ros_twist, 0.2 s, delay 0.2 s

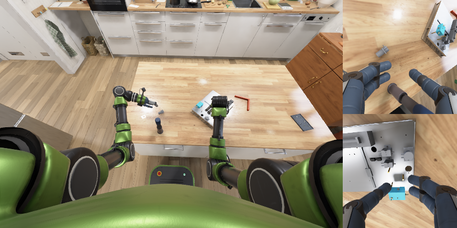R 574 -269 155, 21 11 -97, -73 68 -8, 29, tips 0 -24 146, 12 22 147, -12 23 147. L 560 149 191, 19 -55 -81, -31 -82 48, 31, tips 0 25 145, 12 -23 147, -12 -24 147. Base. Camera 100 3 876, 50 2 -87, 4 -100 0

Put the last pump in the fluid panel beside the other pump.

right_twist: {linear: {x: 0.010, y: 0.130, z: 0.074}, angular: {x: 0.45, y: -0.17, z: 0.01}}
right_gripper: {position: 0.029}
right_thumb: {thumb_x: 0.000, thumb_y: 0.000, thumb_z: 0.000}
right_index: {index_x: 0.000, index_y: 0.000, index_z: 0.000}
right_middle: {middle_x: 0.000, middle_y: 0.000, middle_z: 0.000}
left_twist: {linear: {x: 0.009, y: -0.010, z: -0.114}, angular: {x: 0.82, y: -0.58, z: -0.63}}
left_gripper: {position: 0.031}
left_thumb: {thumb_x: 0.000, thumb_y: 0.000, thumb_z: 0.000}
left_index: {index_x: 0.000, index_y: 0.000, index_z: 0.000}
left_middle: {middle_x: 0.000, middle_y: 0.000, middle_z: 0.000}
cmd_vel: {linear: {x: 0.000, y: 0.000}, angular: {z: 0.00}}
